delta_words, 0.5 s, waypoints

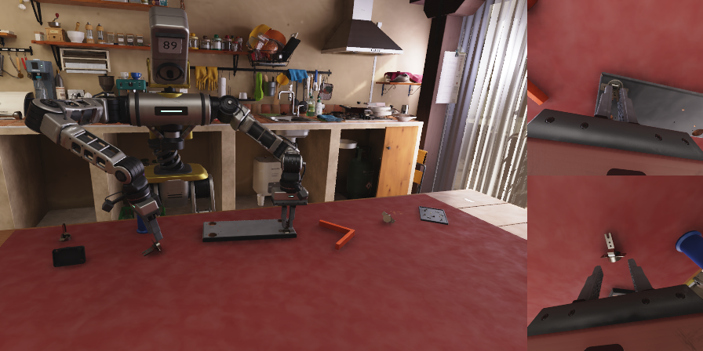R -310 450 875, 21 96 17, -63 0 78, 46. L 94 466 999, -2 100 1, -99 -1 -16, 12. Base. Camera 1274, 1 29 96, 100 -3 0

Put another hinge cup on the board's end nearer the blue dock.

R right 12 down 45 away 9 tipaway 0 L right 1 down 3 near 1 tipaway 0 close 12
